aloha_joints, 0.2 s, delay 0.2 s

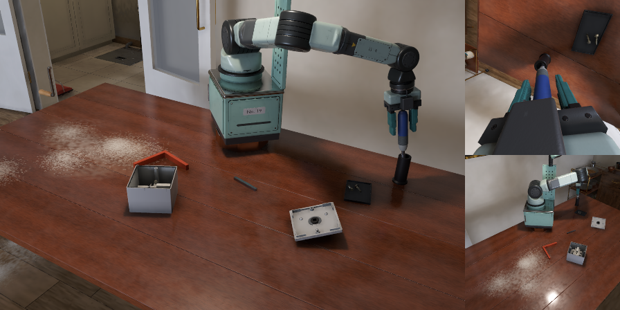R joints -93 72 73 92 -78 65 102, -403 379 184, -15 10 -98, 97 -17 -17, 52. Camera 419 1519 820, -21 -85 -49, -97 24 1
[-1.628, 1.254, 1.278, 1.602, -1.365, 1.130, 1.782, 0.55]

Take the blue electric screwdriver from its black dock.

[-1.630, 1.258, 1.275, 1.593, -1.364, 1.129, 1.775, 0.55]
